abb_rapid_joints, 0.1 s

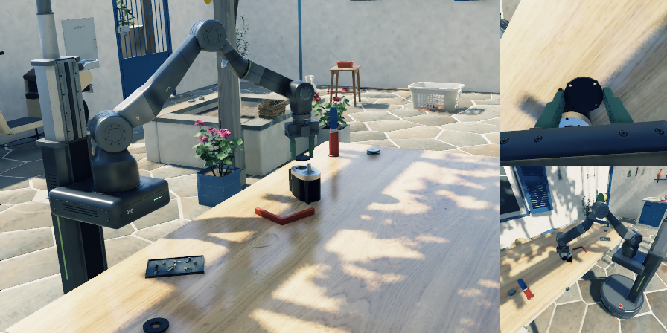R joints -56 58 59 0 63 -80, 475 491 871, 1 0 -100, 70 72 0, 54. Torso joints 455. Base. Camera 1391 -1274 1441, -52 80 -29, 85 53 -5
MoveAbsJ [-55.7,58.3,58.9,-0.3,62.7,-80.0], vmax, fine, tool0;
g_MoveTo 54.3;
Set_torso [455.2];
Set_base [0.0,0.0,0.0];

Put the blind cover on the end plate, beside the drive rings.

MoveAbsJ [-53.8,55.8,60.5,-0.3,63.7,-83.1], vmax, fine, tool0;
g_MoveTo 44.7;
Set_base [0.0,0.2,0.0];
